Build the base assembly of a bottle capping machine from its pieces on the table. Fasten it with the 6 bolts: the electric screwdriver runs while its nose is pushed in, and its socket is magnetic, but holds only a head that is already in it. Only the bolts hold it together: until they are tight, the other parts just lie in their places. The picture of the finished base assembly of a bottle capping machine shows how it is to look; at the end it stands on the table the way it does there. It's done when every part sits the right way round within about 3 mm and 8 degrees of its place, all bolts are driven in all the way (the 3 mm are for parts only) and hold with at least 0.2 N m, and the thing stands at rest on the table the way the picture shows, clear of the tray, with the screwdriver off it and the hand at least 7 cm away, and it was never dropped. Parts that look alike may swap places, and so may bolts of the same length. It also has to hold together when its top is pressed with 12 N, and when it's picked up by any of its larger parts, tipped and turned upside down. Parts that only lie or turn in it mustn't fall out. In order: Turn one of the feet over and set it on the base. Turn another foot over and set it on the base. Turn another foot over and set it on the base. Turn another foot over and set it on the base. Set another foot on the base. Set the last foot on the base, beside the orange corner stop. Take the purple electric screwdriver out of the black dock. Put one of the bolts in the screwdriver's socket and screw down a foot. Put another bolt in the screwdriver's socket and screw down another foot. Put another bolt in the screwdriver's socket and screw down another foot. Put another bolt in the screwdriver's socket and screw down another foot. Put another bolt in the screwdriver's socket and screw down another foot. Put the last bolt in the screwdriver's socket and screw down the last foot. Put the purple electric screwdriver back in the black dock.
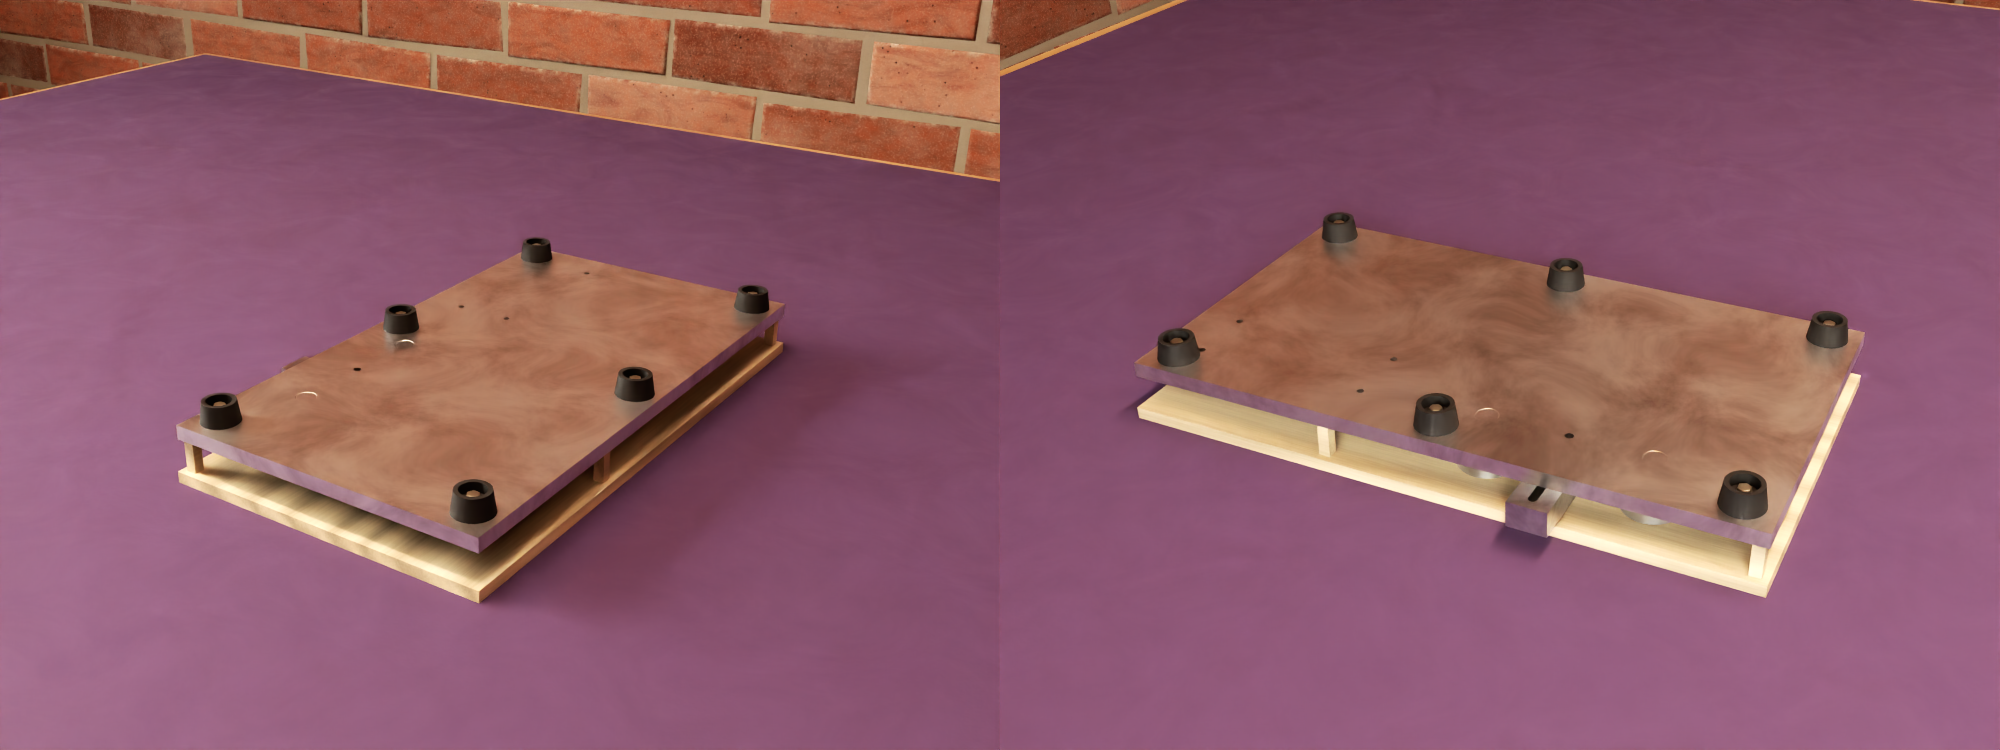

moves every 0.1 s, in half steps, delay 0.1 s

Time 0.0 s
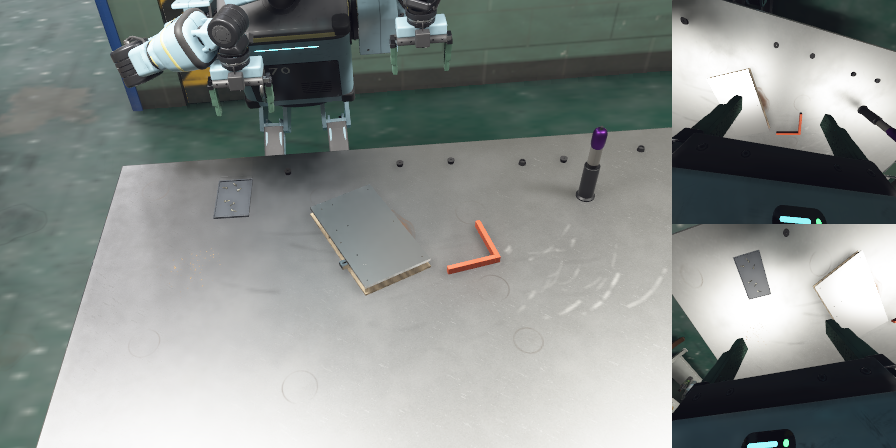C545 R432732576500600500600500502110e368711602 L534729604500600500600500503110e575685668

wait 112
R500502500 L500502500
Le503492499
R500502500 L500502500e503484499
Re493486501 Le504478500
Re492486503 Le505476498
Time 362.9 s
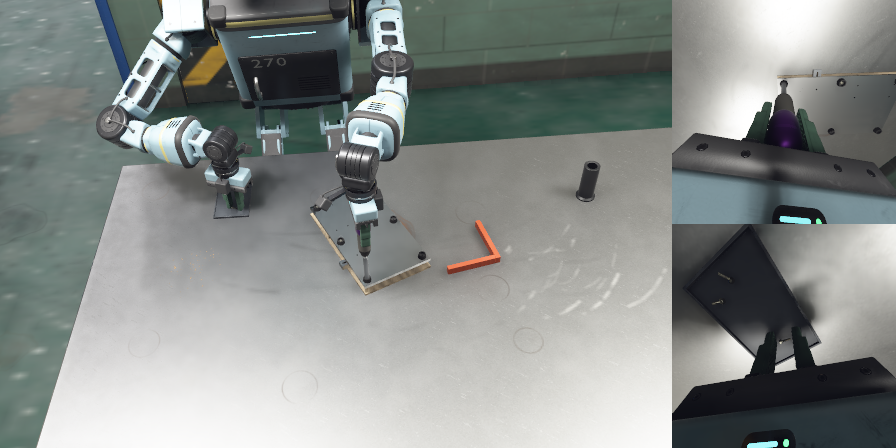C545 R409818587500600500594500467022e338767616 L497775513500600499480501598034e516722588

R500480500
R499478497
R501484498
hold
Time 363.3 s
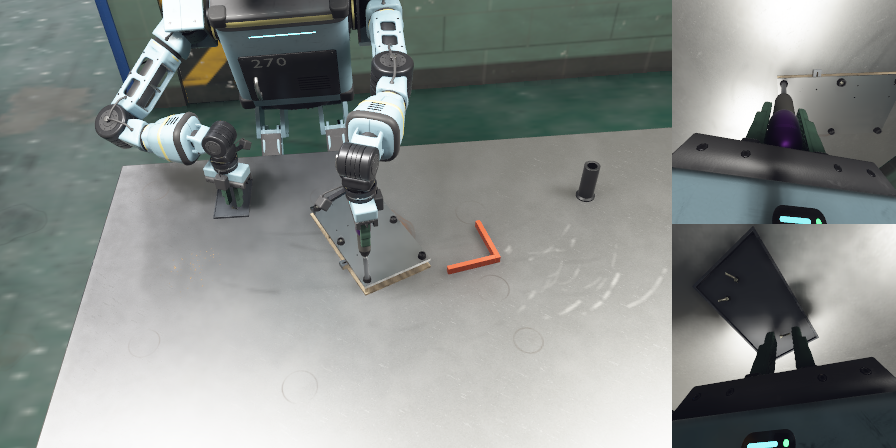C545 R409814587500600500594500467022e338766615 L497775513500600499480501598034e516722588

R500498500
hold
hold
hold
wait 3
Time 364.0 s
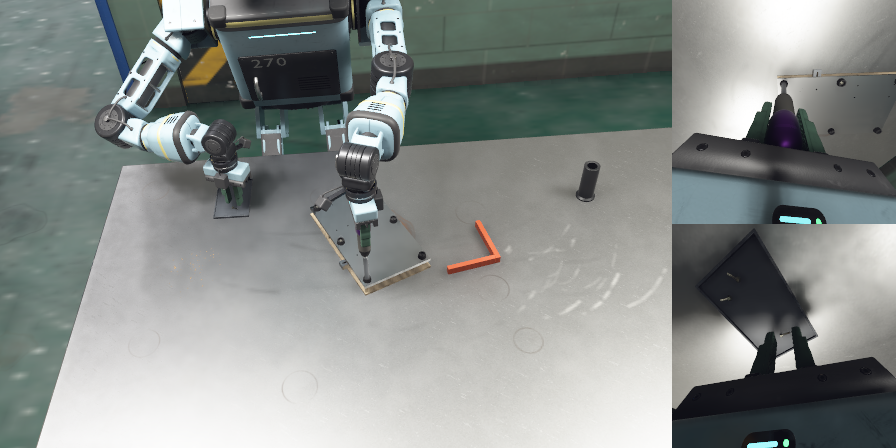C545 R409813587500600500594500467022e338766615 L497775513500600499480501598034e516722588

hold
hold
hold
hold
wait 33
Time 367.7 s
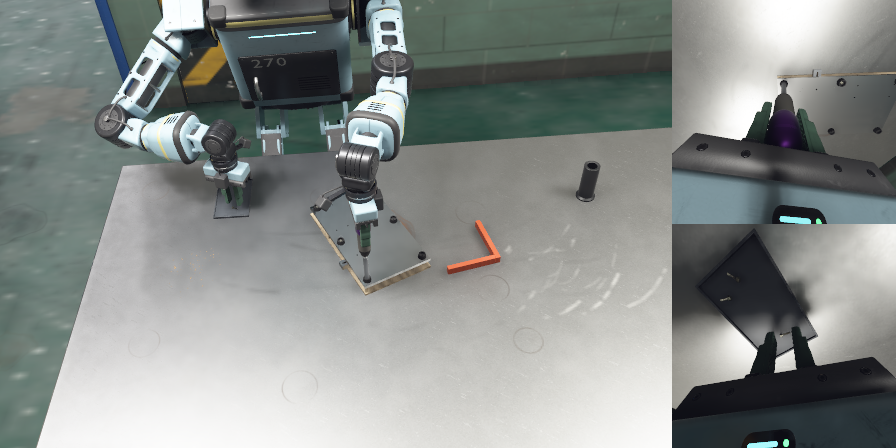C545 R409813587500600500594500467022e338766615 L497775513500600499480501598034e516722588

hold
hold
R501500498500500500497
R501500498500506500500 L500508500
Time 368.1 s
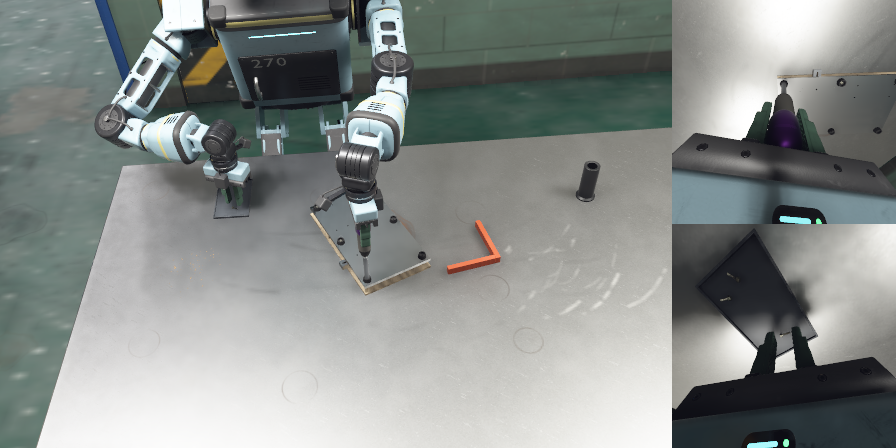C545 R409813587500600500594500467020e338766615 L497775513500600499480501598034e516722588

R501500498500518500497 L500504500
R501502498500536500500 L500494500
R501502498500552500497 L499484502
R501500498500564500500 L498472504
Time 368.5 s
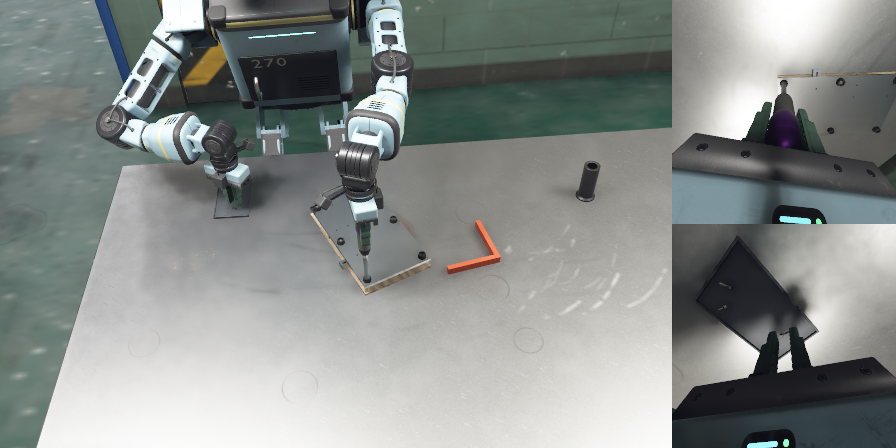C545 R409813587500600500586500449013e338767615 L497774513500600499480501598034e516721588

R503498499500570500497 L494454508
R502500501500572500500e505506503 L479454518
R503502499500572500500 L460460529
R501502498500574500500e504506502 L446468542
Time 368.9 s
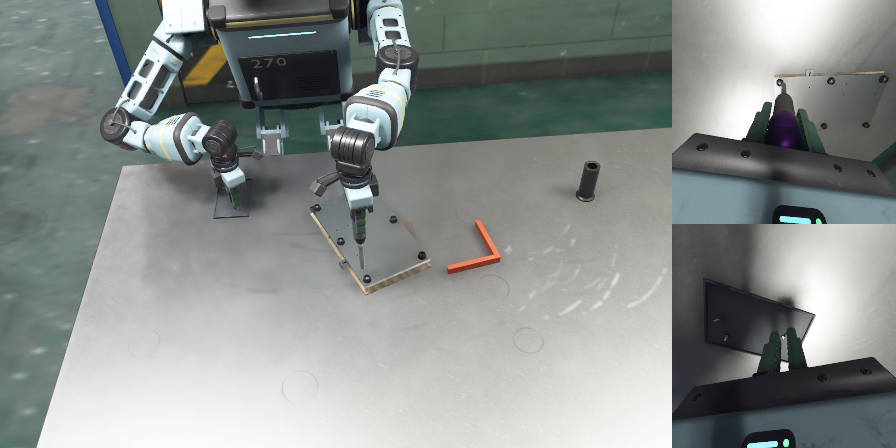C545 R410813587500600500547500412010e340769616 L493766516500600499480501598034e519718588

R500502500500574500500e498496495 L439472552
R500498500500572500500 L434474556
R503498499500572500503e505506503 L432478557
R503500499500574500500e502496496 L431480559
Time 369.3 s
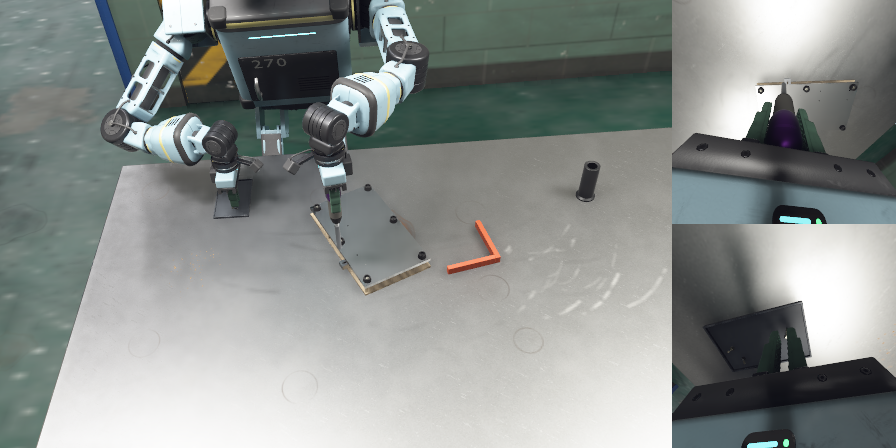C545 R410813586500600500500500400010e340770616 L481760525500600499480501598034e525716589

R501500498500574500500 L431480559
R500500500500572500497e499496497 L429480558
R502500501500572500500e500496496 L427478557
R501500498500574500500 L427480557
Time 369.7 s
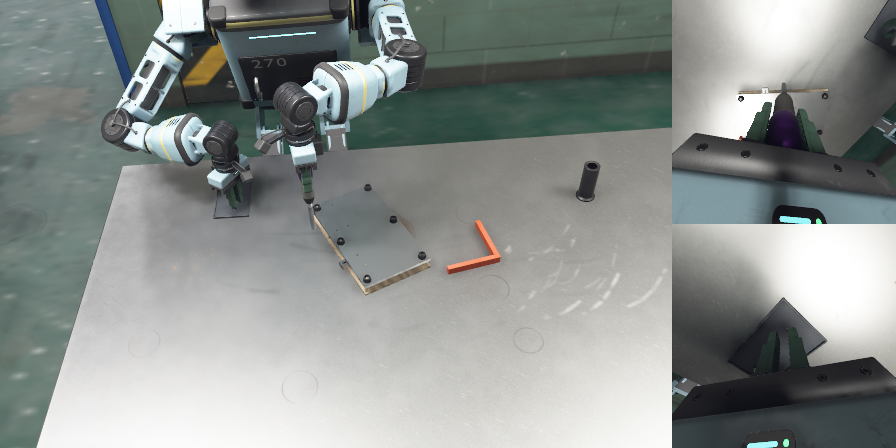C545 R411813586500600500441500419010e340770616 L464756540500600499480501598034e523715589

R503502499500574500500e503500499 L429482558
R503500499500574500500 L429480558
R500500500500572500500e499496497 L429478558
R501502503500572500500e500494496 L432480557
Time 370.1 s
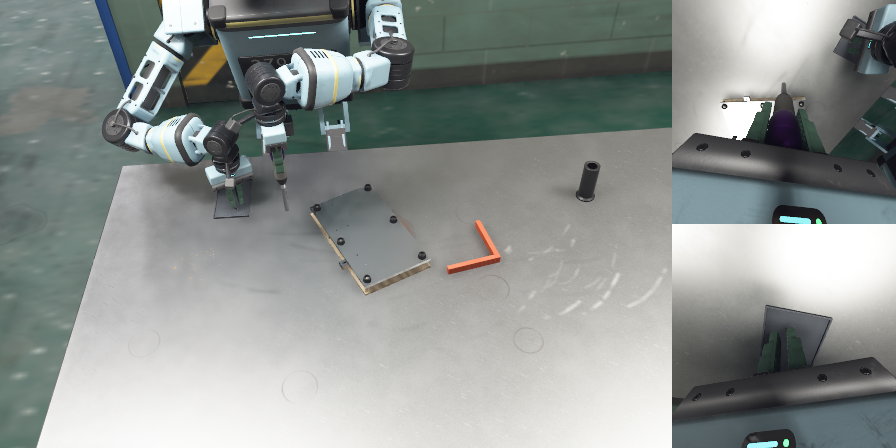C545 R411813586500600500407500464010e341770616 L448752552500600499480500598034e516712588

R501498498500572500503 L436480552
R504498497500574500500e504500497 L448484543e468472506
R503500499500574500497e502498496 L465488529
R501500498500572500500 L482492513
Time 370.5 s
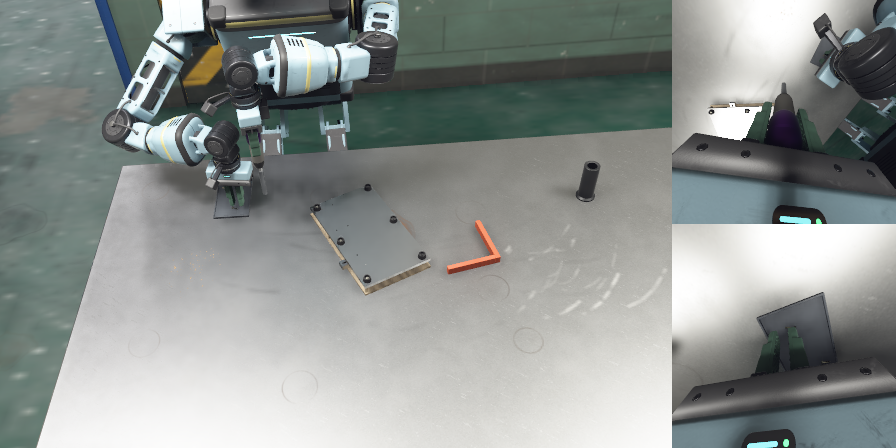C545 R411813586500600500402500519012e341770615 L435748563500600499480500598034e507709589

R503500499502572501500e502500496 L493498505
R503500499502574501500 L500498500
R501500498500574500500e499496497
R500500500500572500500e497494496
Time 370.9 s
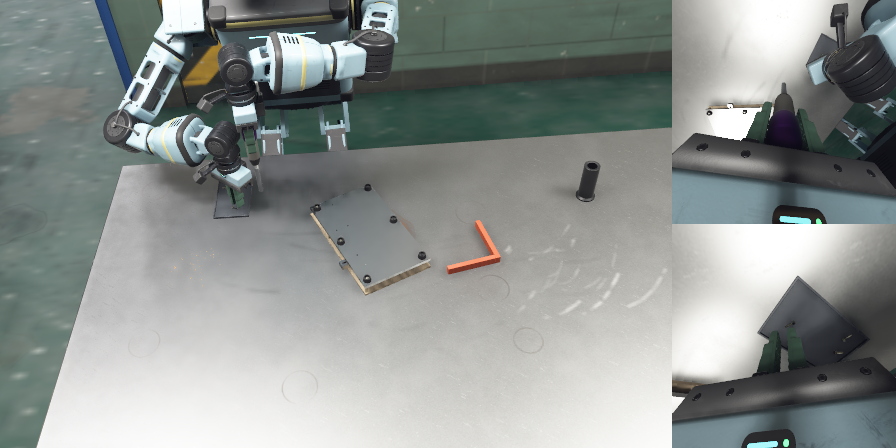C545 R412813586500600500427500568011e342770615 L434748564500600500480500598034e506707589

R501498498500574500503
R503500499500574500500
R503500499500572500497
R501500498500570500500
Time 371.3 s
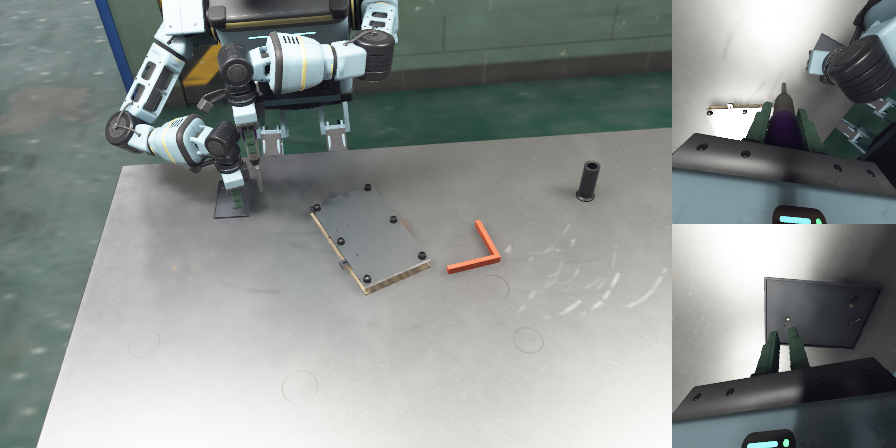C545 R412813585500600500475500597014e343772616 L434747564500600500480500598034e506707589

R501500498499566502500
R503500499500552500500e511512506
R503502499500536500500
R501502498500520500500
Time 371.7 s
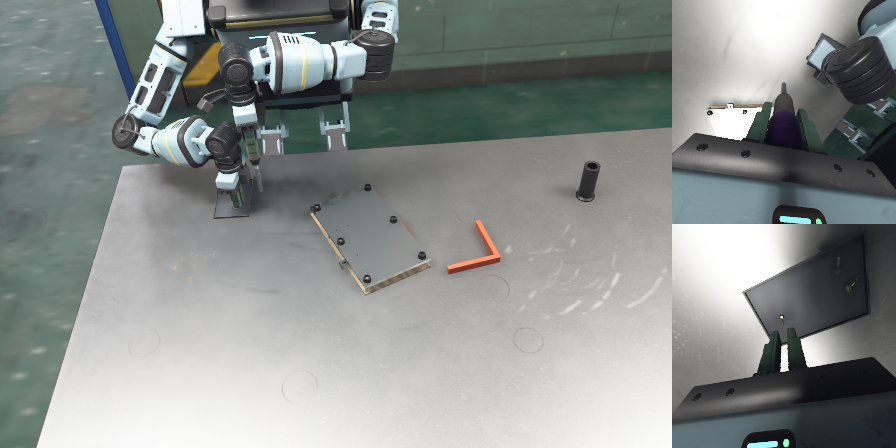C545 R413813585500600500519500598010e345776618 L434747564500600500480500598034e506707589

hold
hold
R501500503500500500500
hold
hold
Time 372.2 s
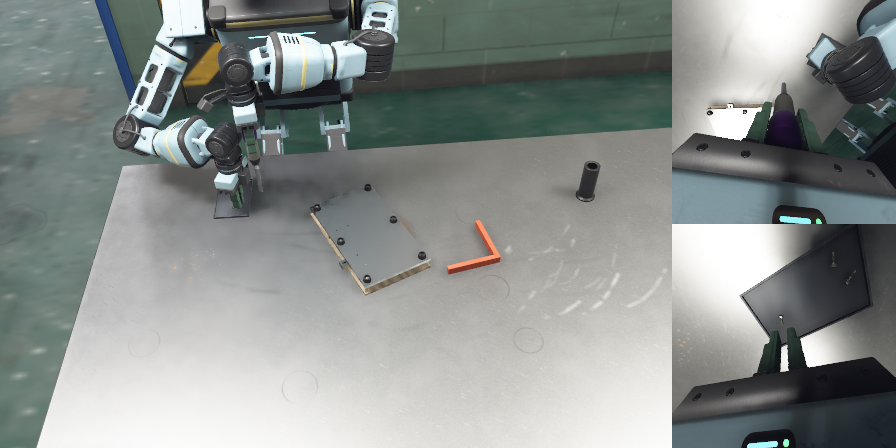C545 R413813585500600500525500597010e346777618 L434747564500600500480500598034e506707589

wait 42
R498504499
R496508500
R493510501
R492508503
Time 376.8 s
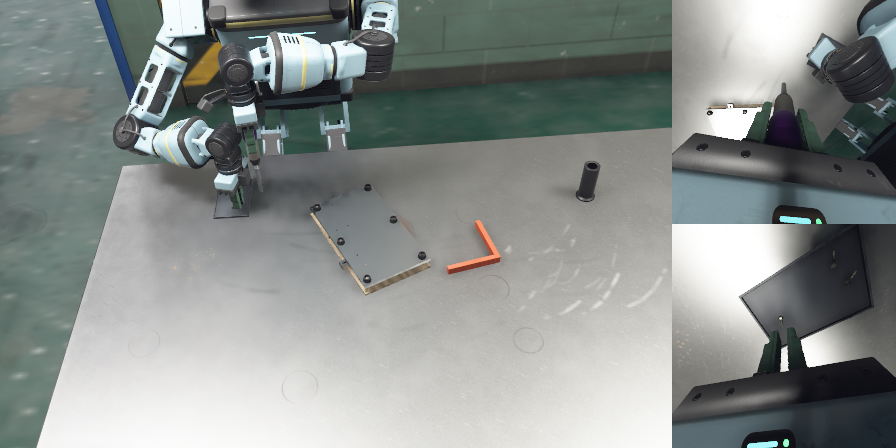C545 R412814585500600500525500597010e345777619 L434747564500600500480500598034e506707589

R493508501
R493508501
R496508500
R499510502
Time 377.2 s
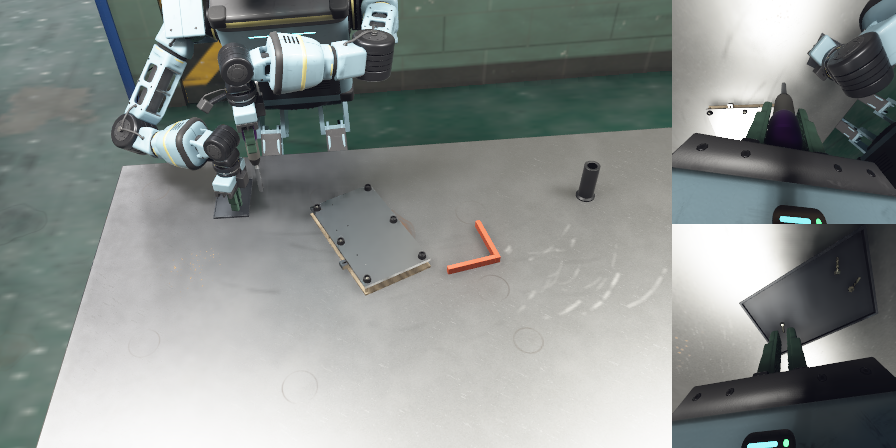C545 R411816585500600500525500597010e344777620 L434747564500600500480500598034e506707589

R499510502
R500508500
R500508500
R500500500
